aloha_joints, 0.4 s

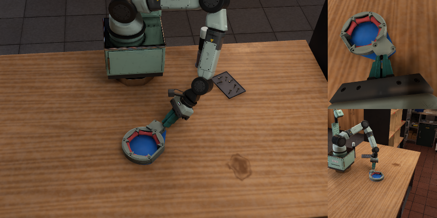R joints -70 69 -36 111 2 29 -58, 357 106 45, 16 -62 -77, -97 -25 -1, 8. Camera 1486 -98 1429, -65 11 -75, 12 99 4
[-1.220, 1.199, -0.625, 1.943, 0.028, 0.501, -1.008, 0.09]

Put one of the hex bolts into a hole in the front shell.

[-1.220, 1.199, -0.625, 1.943, 0.028, 0.501, -1.008, 0.25]
